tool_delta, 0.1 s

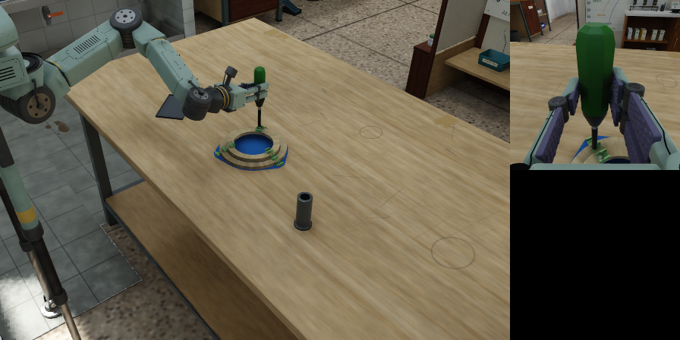R 8 758 1352, 67 20 72, 73 0 -68, 33. Base. Camera 927, 0 62 78, 100 0 0

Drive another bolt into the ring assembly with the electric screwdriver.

R500498501500500499487
